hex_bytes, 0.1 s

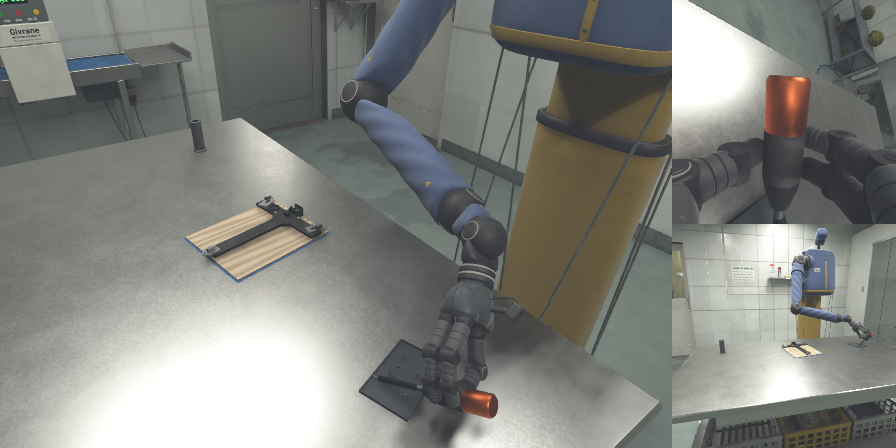R 182 596 444, -29 59 -75, -65 -70 -30, 28, tips 0 -27 176, 15 24 178, -15 24 178. Base. Camera 669, 0 54 84, 100 0 0

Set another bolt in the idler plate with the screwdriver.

7F07A17888878DA761EA4800800800800800800800800800800800800
